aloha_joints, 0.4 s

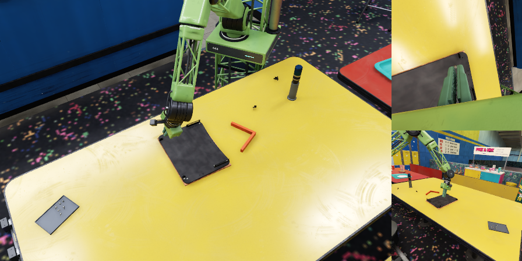R joints -6 49 96 -33 50 68, 876 -17 858, -13 -43 -89, -58 -70 42, 5. Torso joints 630. Base. Camera 1718 566 1971, -60 -31 -73, -42 90 -3
[-0.103, 0.857, 1.681, -0.568, 0.874, 1.181, 0.05, 0.630, 0.000, 0.000, 0.000]

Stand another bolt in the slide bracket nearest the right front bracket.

[-0.097, 0.828, 1.757, -0.511, 0.791, 1.453, 0.00, 0.630, 0.000, 0.000, 0.000]
